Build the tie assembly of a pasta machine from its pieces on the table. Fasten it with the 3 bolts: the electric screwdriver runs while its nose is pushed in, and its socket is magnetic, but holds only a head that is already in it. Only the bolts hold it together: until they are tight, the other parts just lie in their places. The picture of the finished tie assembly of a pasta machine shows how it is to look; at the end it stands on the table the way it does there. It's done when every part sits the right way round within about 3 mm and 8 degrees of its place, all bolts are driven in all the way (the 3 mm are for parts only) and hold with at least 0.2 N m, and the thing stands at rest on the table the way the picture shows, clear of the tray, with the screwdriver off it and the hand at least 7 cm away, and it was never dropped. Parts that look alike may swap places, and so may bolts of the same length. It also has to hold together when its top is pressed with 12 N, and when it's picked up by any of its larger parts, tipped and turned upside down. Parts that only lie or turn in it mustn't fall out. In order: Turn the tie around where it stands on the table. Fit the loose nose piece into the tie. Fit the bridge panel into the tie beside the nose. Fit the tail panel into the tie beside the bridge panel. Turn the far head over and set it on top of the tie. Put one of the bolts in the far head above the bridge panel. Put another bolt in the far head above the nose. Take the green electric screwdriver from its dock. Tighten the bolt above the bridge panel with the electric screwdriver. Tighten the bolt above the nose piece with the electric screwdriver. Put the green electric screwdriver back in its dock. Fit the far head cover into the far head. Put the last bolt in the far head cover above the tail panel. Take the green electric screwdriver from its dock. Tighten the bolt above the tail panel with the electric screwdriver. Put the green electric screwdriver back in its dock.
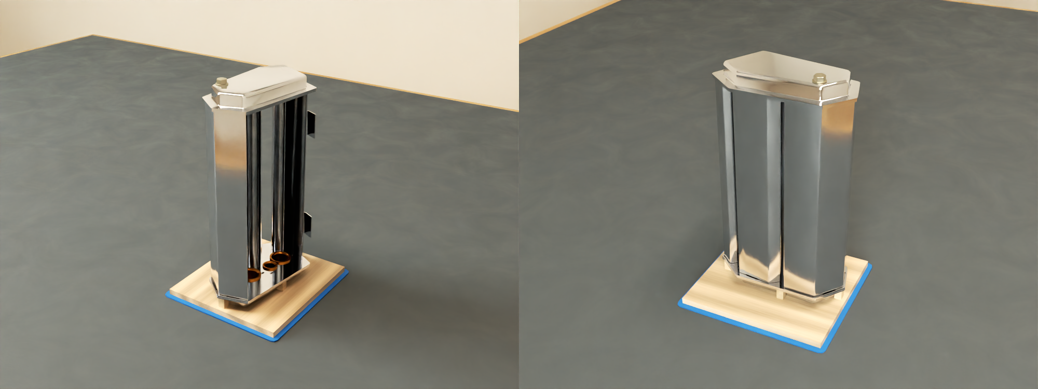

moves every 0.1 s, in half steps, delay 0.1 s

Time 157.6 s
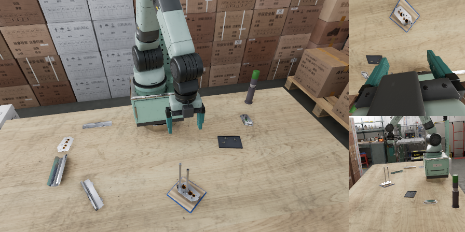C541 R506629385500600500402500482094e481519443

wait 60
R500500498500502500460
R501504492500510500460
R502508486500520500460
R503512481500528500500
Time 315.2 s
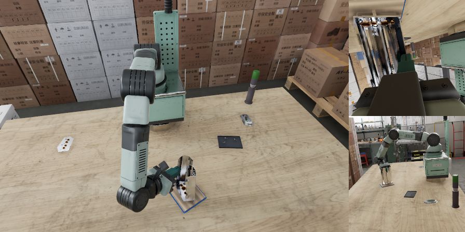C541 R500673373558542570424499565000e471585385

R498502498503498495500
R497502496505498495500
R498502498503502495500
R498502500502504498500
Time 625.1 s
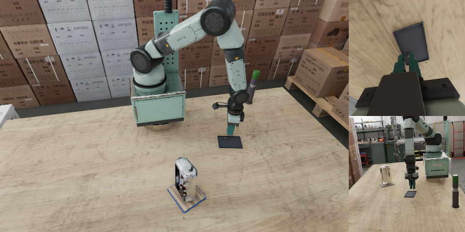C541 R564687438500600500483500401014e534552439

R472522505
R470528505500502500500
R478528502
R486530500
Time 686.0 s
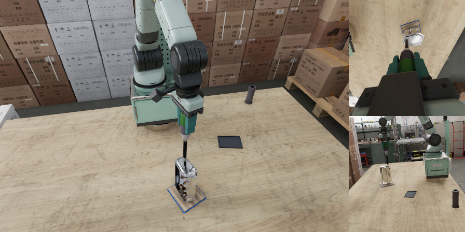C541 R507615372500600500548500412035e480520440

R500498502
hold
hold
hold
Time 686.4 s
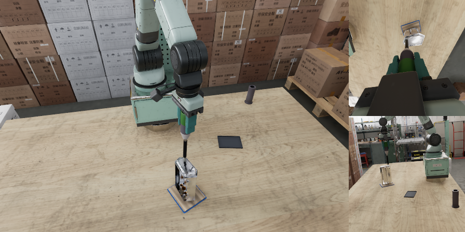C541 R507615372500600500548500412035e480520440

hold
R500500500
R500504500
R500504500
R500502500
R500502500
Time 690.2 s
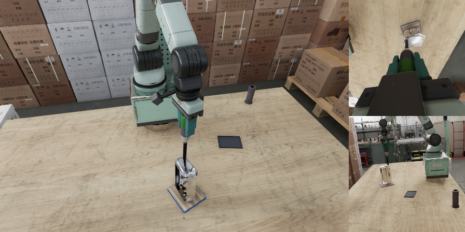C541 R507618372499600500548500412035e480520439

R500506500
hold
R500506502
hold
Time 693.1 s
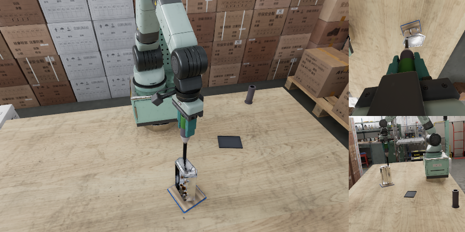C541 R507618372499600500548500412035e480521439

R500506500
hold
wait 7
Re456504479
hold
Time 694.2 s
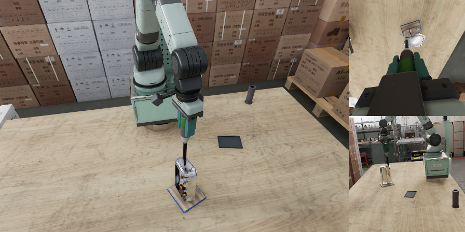C541 R507619372499600500548500412035e478521437

R498506500
hold
hold
hold
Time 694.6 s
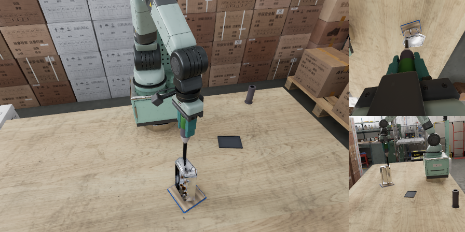C541 R507619372499600500548500412035e475521436

hold
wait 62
R500500500
R500492500
R500488500
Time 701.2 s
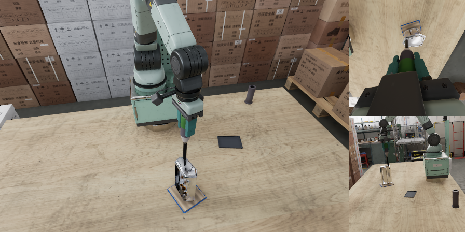C541 R507618372499600500548500412035e475521436

R500482500
R500472500
R498470500
R505460505
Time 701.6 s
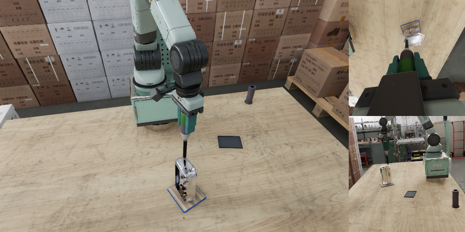C541 R506613372500600500548500412035e474520439

R514450510
R538462524500502500500
R570488543500504500500
R587506556
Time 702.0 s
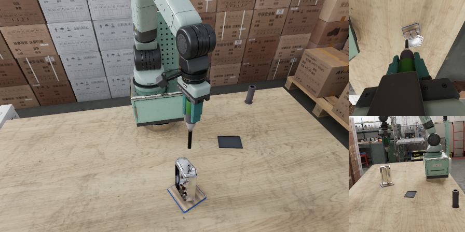C541 R515606378500600500546500411035e476518443

R589510560500504500500
R587510560
R588512562502504500500
R584512565
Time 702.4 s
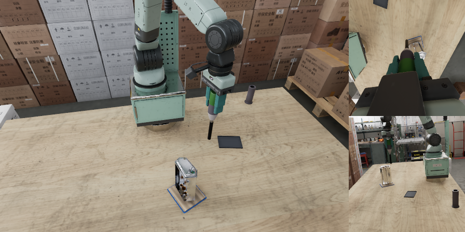C541 R532609389499600499544500410035e480518445

R582510567500504500500
R583510571
R583512571500504498500
R582512576
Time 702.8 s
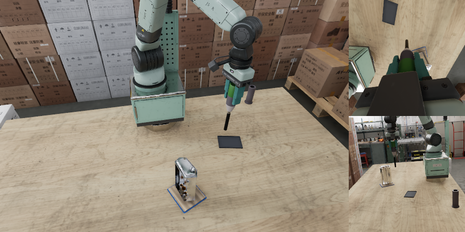C541 R553612406499600500541500409035e489520445

R573508575500504500500
R570508578500504500500
R570510579500504500500
R568510580
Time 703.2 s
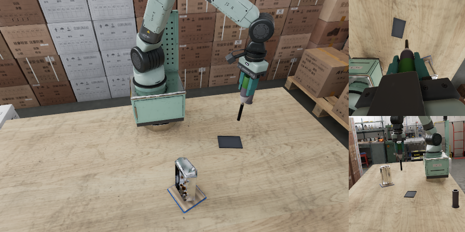C541 R566614421499600499539499408035e496521447

R568510582502504500500
R567512586
R561512587500504498500
R558512592
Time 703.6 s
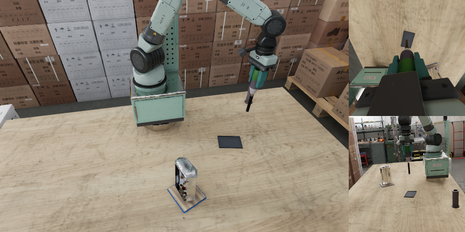C541 R581617440499600500537500407035e506525448

R553512588500504500500
R552510591
R549510597500504500500
R545510600
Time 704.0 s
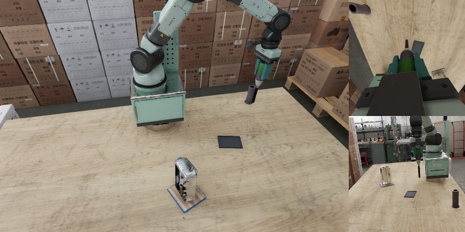C541 R594620463499600499533499406035e519531456

R543512600502504500500
R540514603502504500500
R535516602500504498500
R533512600500504498500
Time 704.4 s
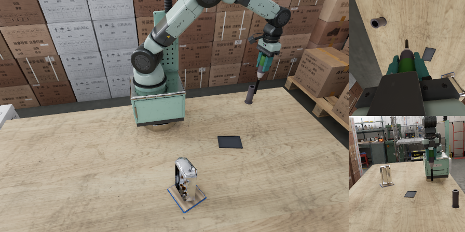C541 R602624484500600499531499405035e529536465

R530510605
R527510601500502500500
R527510599500504500500
R522514582
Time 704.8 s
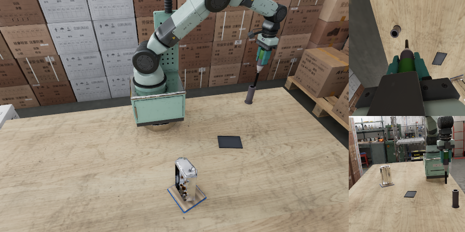C541 R609626507499600499528499404035e537544477

R514522557
R508532533
R504540513
R503546504500502500500
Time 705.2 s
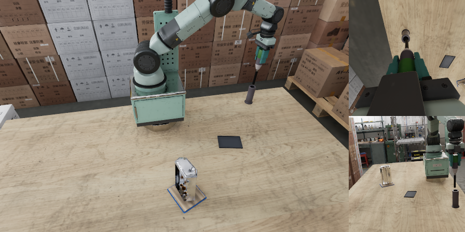C541 R611633515500600499528500404035e541549482

R500548500
R500554500
R500564498
R498566498
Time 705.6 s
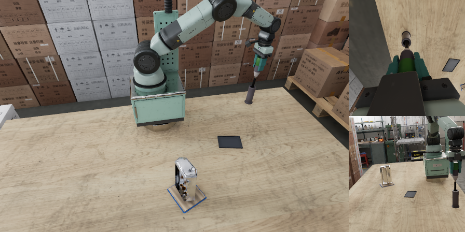C541 R611646515500600499527499404035e544554482

R498566498
R500556498
R500548498
R500532500
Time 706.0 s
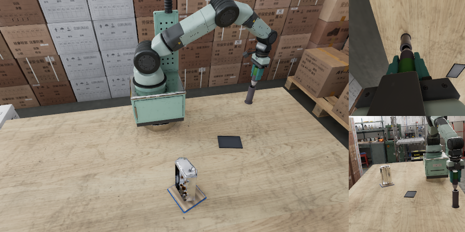C541 R611657515500600499527499404035e547559483

R500512500
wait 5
R502506500
R502508502
R500498500
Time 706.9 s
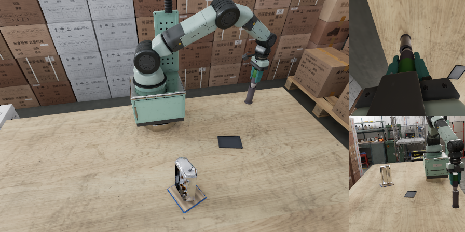C541 R611660515499600499527499404035e548561483

hold
hold
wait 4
R500500502500500500520
hold
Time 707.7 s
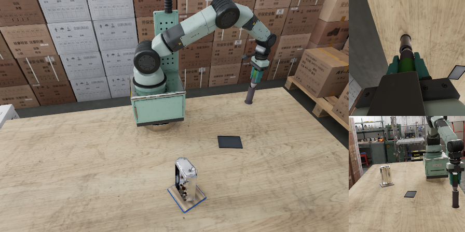C541 R611660515500600499527499404035e548560483

hold
hold
hold
hold
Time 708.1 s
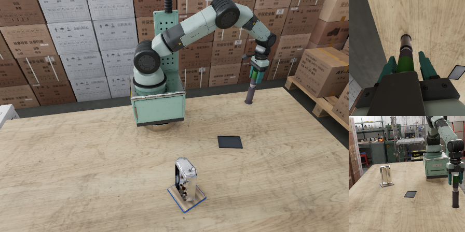C541 R611660515500600499527499404055e548561483

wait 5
R500490500
R500474498
R500458498
R498446500
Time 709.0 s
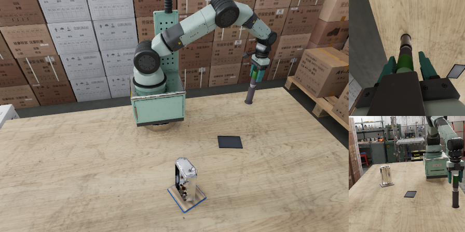C541 R610655515500600499527499404055e546558483

R498440502
R498442500
R500448500
R500456500
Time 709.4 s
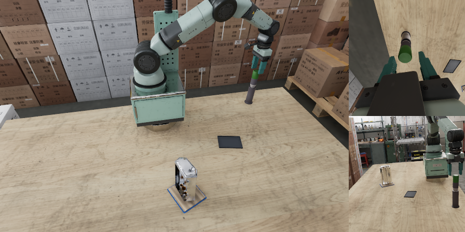C541 R610642515500600499527499404055e543552482

R500472500
R500488500
hold
R500500500
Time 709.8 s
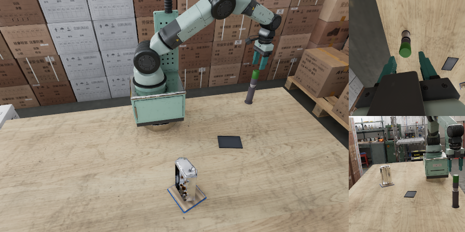C541 R610638515500600499527499404055e542551482

hold
hold
hold
hold
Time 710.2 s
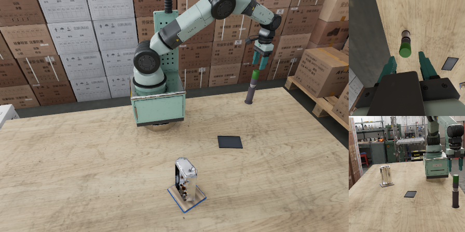C541 R610638515500600499527499404055e542551482

hold
hold
hold
hold
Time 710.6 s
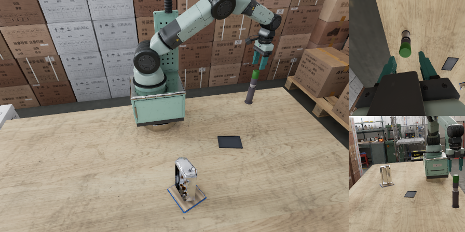C541 R610638515500600499527499404055e542551482

done
